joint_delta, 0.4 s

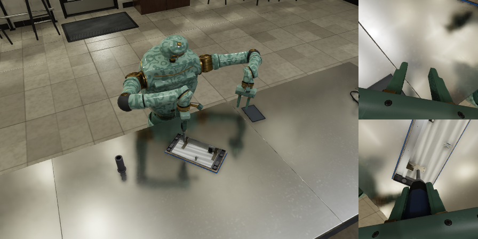R joints 127 27 -89 97 147 -119 37, 533 -98 182, 1 0 -100, 97 -26 1, 30. L joints 128 73 -93 118 -107 98 -33, 509 298 154, 20 -24 -95, -76 -65 1, 40. Torso joints 145. Base. Camera 1473 -523 1192, -67 28 -68, 41 91 -2

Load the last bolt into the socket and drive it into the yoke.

R501503499509503503504470 L500500500501498501501500 B500500500
